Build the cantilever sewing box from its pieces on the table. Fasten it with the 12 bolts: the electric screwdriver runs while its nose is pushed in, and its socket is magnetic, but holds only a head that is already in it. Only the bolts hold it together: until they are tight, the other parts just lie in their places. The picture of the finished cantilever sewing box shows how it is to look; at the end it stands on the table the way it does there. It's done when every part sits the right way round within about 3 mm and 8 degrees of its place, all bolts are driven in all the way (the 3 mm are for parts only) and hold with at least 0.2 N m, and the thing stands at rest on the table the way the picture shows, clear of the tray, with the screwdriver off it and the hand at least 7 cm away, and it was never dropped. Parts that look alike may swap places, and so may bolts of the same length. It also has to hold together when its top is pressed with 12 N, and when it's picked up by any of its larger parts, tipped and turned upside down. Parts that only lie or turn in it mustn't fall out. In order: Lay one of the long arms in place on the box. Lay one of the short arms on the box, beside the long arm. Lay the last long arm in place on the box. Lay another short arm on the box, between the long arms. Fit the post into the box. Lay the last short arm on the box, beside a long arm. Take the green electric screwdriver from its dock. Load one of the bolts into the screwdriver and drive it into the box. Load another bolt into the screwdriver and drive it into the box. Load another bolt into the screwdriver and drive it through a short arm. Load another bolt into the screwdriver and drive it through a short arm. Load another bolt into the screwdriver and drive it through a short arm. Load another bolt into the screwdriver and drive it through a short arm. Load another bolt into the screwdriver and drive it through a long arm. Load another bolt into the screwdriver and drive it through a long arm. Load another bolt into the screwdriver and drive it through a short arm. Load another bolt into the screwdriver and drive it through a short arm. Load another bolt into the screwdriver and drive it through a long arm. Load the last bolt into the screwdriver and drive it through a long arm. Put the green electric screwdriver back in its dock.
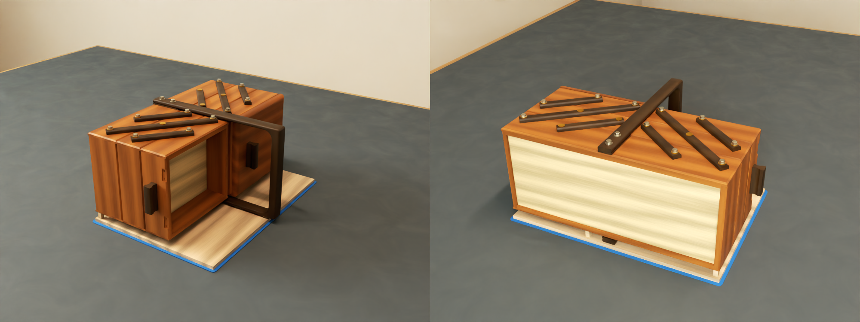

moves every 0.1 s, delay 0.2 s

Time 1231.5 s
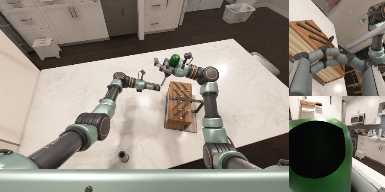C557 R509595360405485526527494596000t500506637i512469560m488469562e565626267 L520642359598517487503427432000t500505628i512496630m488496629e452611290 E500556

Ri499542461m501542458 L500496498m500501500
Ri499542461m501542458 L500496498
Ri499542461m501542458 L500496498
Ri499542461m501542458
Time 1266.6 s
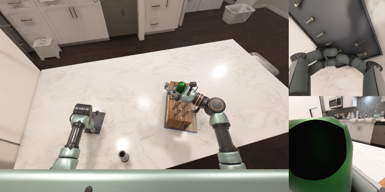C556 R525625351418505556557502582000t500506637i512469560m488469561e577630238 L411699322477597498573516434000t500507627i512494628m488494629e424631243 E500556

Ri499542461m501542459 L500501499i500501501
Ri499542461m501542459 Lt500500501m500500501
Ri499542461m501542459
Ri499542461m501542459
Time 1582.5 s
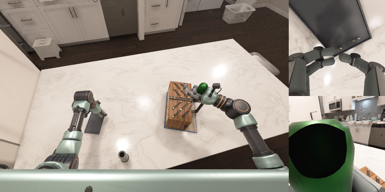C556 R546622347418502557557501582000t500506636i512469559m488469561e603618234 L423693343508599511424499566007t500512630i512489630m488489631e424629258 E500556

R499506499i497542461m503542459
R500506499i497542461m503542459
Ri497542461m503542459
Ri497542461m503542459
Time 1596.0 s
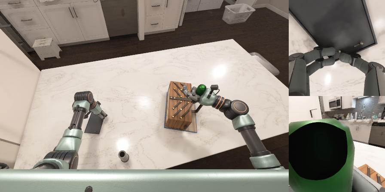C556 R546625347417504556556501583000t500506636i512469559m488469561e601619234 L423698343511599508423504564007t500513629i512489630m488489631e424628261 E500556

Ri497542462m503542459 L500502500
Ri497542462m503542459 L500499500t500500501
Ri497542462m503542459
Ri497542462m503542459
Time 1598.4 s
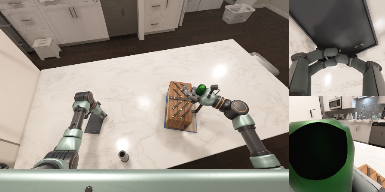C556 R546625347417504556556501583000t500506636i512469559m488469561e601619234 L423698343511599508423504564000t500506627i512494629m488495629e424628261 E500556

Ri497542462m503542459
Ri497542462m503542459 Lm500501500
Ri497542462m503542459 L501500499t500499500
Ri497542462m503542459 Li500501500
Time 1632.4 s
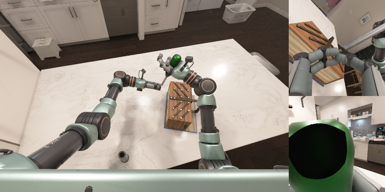C557 R514595367423481561562500579000t500506637i512469559m488469561e560631255 L521641360598517487504427432000t500504628i512496630m488496630e452610291 E500556

Ri497542462m503542460 L500496498
Rt500507497i497542462m503542460 L500497498
Ri497542462m503542460 L500497497
Ri497542462m503542460 L501498497
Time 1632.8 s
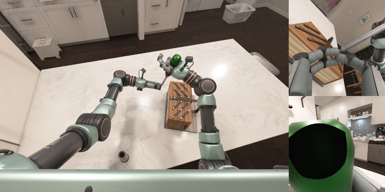C557 R514595367423481561562500579000t500507635i512469559m488469561e560631255 L521640360598517487504427432000t500504628i512496630m488496630e452611290 E500556

Ri497542462m503542460
Ri497542462m503542460 L500499500
Ri497542462m503542460 L498498501
Rt500507497i497542462m503542460
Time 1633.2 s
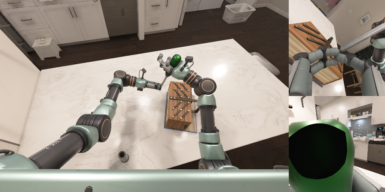C557 R514595367423481561562500579000t500507636i512469559m488469561e560631255 L522640359598517487504427432000t500504628i512496630m488496630e453612289 E500556

Ri497542462m503542460 L499499497
Ri497542462m503542460
Ri497542462m503542460 L501498498
Ri497542462m503542460 L500497499
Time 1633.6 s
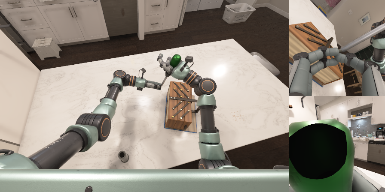C557 R514595367423481561562500579000t500506636i512469559m488469561e560631255 L521640360598517487504427432000t500504628i512496630m488496630e452611290 E500556

Ri497542462m503542460 L498498498
Ri497542462m503542460 L499499498
Ri497542462m503542460 L501499498
Ri497542462m503542460 L501498498
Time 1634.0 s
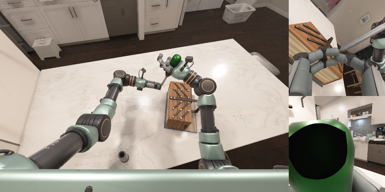C557 R514595367423481561562500579000t500506636i512469559m488469561e560631255 L521639360598517487504427432000t500504628i512496630m488496630e452611289 E500556

Ri497542462m503542460 L500497498
Ri497542462m503542460 L499497498
Ri497542462m503542460 L499497498
Ri497542462m503542460
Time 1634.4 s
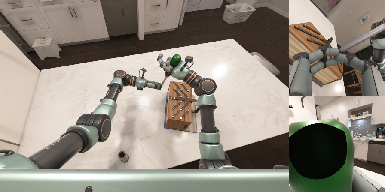C557 R514595367423481561562500579000t500506636i512469559m488469561e560631255 L521639360598517487504427432000t500504628i512496630m488496630e452611289 E500556

Ri497542462m503542460 L500498498
Ri497542462m503542460
Ri497542462m503542460 L499499499
Ri497542462m503542460 L499500499
Ri497542462m503542460 L499501499
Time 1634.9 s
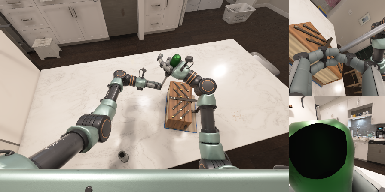C557 R514595367423481561562500579000t500506636i512469559m488469561e560631255 L521639359598517487504427432000t500504628i512496630m488496630e453612289 E500556

Ri497542462m503542460 L498502499
Ri497542462m503542460 L498503500
Ri497542462m503542460
Ri497542462m503542460
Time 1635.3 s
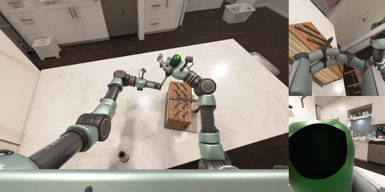C557 R514595367423480561562500579000t500506636i512469559m488469561e560631255 L521640360598517487503427432000t500505629i512496630m488496630e452611290 E500556

Ri497542462m503542460 L499499498
Ri497542462m503542460
Ri497542462m503542460
Ri497542462m503542460
Ri497542462m503542460
Ri497542462m503542460
Ri497542462m503542460
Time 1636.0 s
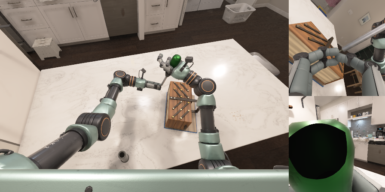C557 R514595367423480561562500579000t500506636i512469559m488469561e560631255 L521640360598517487504427432000t500505629i512496630m488496630e452611290 E500556

Ri497542462m503542460
Ri497542462m503542460
Ri497542462m503542460
Ri497542462m503542460
Ri497542462m503542460
Ri497542462m503542460
Ri497542462m503542460
Ri497542462m503542460
Ri497542462m503542460
Ri497542462m503542460
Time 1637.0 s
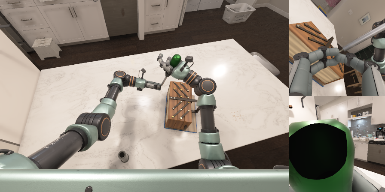C557 R514595367423481561562500579000t500506636i512469559m488469561e560631255 L521640360598517487504427432000t500504628i512496630m488496630e452611290 E500556

Ri497542462m503542460
Ri497542462m503542460
Ri497542462m503542460
Ri497542462m503542460
Ri497542462m503542460
Ri497542462m503542460
Ri497542462m503542460
Ri497542462m503542460
Ri497542462m503542460
Ri497542462m503542460
Ri497542462m503542460
Ri497542462m503542460
Ri497542462m503542460
Ri497542462m503542460
Ri497542462m503542460
Ri497542462m503542460
Ri497542462m503542460
Ri497542462m503542460
Ri497542462m503542460
Ri497542462m503542460
Ri497542462m503542460
Ri497542462m503542460
Ri497542462m503542460
Ri497542462m503542460 Lt500499499i500501499m500501499
Ri497542462m503542460 Lt500504501i500497500m500497500
Ri497542462m503542460 Lt500509501i500492500m500492500
Ri497542462m503542460 Lt500511502i500490501m500490501
Ri497542462m503542460 Lt500509501
Ri497542462m503542460 Lt500504500
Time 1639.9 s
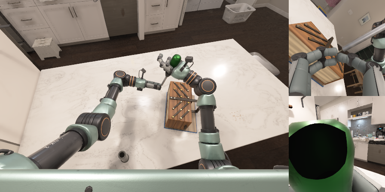C557 R514595367423481561562500579000t500506636i512469559m488469561e560631255 L521640360598517487504427432001t500510629i512492630m488492630e452611290 E500556

Ri497542462m503542460 Li500498500
Ri497542462m503542460
Ri497542462m503542460 L500500498
R500497499i497542462m503542460
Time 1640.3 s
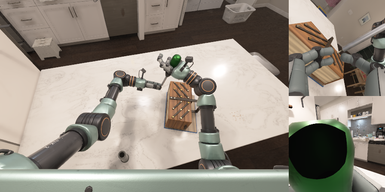C557 R514595367423481561562500579000t500506636i512469559m488469561e560631255 L521640360598517487504427432013t500516629i512486631m488486631e452611290 E500556

R500495498i497542462m503542460 L499501499
R500492497i497542462m503542460 L497503499
R500491497i497542462m503542460 L494504499
R500489497i497542462m503542460 L490504500
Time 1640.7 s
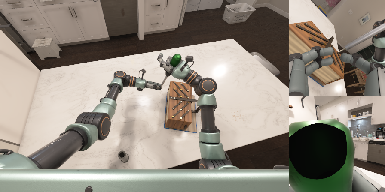C557 R514594366423481561562500579000t500506636i512469559m488469561e560631255 L521641360598517487504427432013t500516629i512485631m488486631e452610290 E500556

R503492494499500499500i497542462m503542460 L487504500503501501500
R509501488498502498500i497542462m503542460 L484504496509504502500
R516509481497503497500i497542462m503542460 L482505492514507503500i500501500m500501500
R520513475497504497500i497542462m503542460 L479506490519510504500
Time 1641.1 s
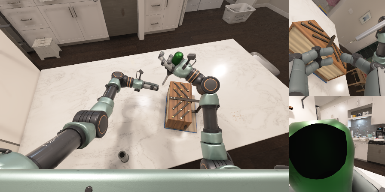C557 R516591365423482561562500578000t500506636i512469559m488469561e561631255 L517644360597518486503430429013t500516629i512485631m488486631e450610292 E500556

R522515470496505496500i497542462m503542460 L476507490522512504500
R524518466496505496500i497542462m503542460 L472509490524514504500
R524518466496505495500i497542462m503542460 L470510491525514504500t500499500
R525518468494507494500i497542462m503542460 L469511491525515505500
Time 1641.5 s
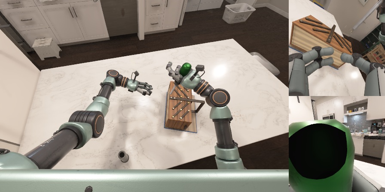C557 R525598354427489567567501574000t500506636i512469559m488469561e573631242 L507647356593529479494453412012t500516629i512486631m488486631e446610292 E500556

R522518471493508494500i497542462m503542460 L469512490524515505500i500501500
R515521476494506495500i497542462m503542460 L471511490523516504500
R508524483496504496500i497542462m503542460 L470510491523516504500
R504523491i497542462m503542460 L468509493524517504500
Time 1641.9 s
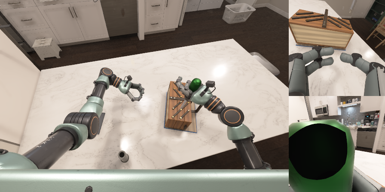C556 R535607341433500574574501567000t500506636i512469559m488469560e593623224 L494653352585544472476487404011t500515629i512487631m488486631e441612291 E500556

R501519497i497542462m503542460 L467510493523518504500t500499500i500501500m500501500
R499515499i497542462m503542460 L467510494522519504500t500497499i500503499m500503499
R499511499i497542462m503542460 L468510493521519504500t500495498i500504498m500505498
R500505498i497542462m503542460 L466510492521519505500t500500501i500499500m500501500
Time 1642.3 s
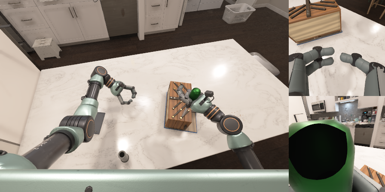C556 R537616338435503576576501565000t500506636i512469559m488469560e594620216 L480659348574560470451517414010t500514629i512488631m488487631e437614289 E500556

Ri497542462m503542460 L465510492521520505500t500501501i500499500
Ri497542462m503542460 L465510494520520505500i500498501
Ri497542462m503542460 L465511496520521505500
Ri497542462m503542460 L466512497520521505500
